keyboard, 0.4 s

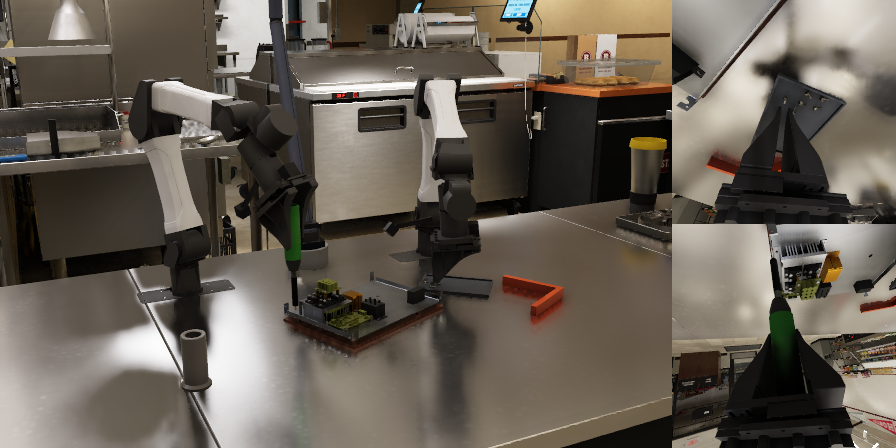R -87 382 1275, 51 78 -37, 60 -2 80, 30. L 202 518 1458, 8 100 -1, 11 0 99, 9. Camera 1307, 0 26 96, 100 2 0

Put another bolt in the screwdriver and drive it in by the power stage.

R> d2 f1 x10
